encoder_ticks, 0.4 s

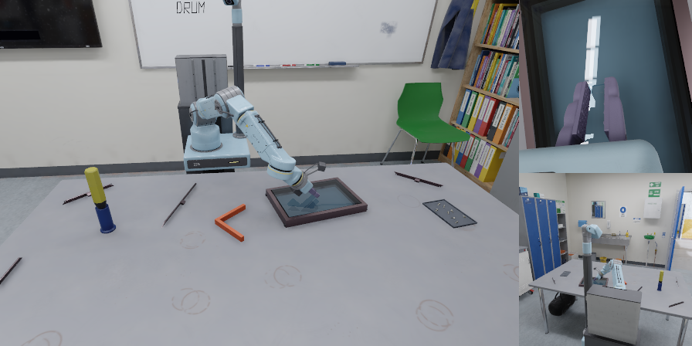R joints -17 63 15 63 -123 -61 -86, 637 407 808, -14 70 -70, 98 18 -2, 17. Torso joints 430. Base. Camera 1561 88 1414, -87 11 -48, 12 99 0
1852,2764,2222,2766,649,1355,1072,17,430,0,0,2048

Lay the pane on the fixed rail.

1858,2765,2229,2775,655,1370,1048,0,430,0,0,2048
